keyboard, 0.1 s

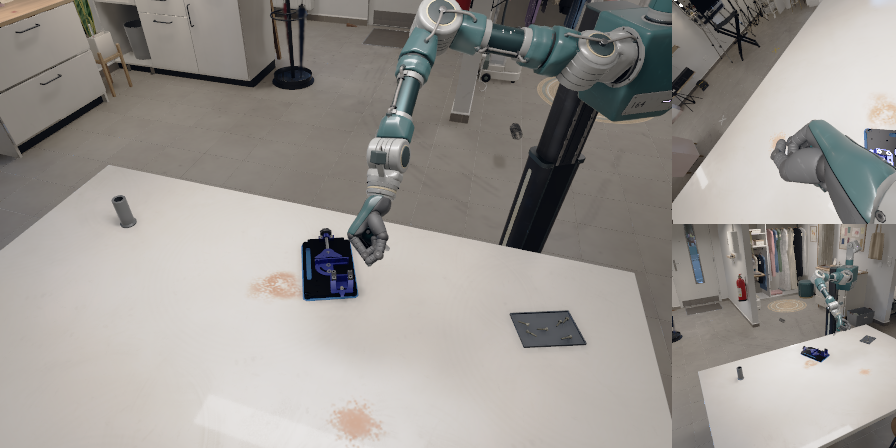R 89 613 568, 41 51 -76, -88 44 -17, 0, tips 35 65 102, 20 40 66, 5 37 69, -9 30 67, -21 28 65. Base. Camera 886, 0 66 75, 100 0 0

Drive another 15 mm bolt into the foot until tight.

> a16 r4 w10 k2 e3 j2
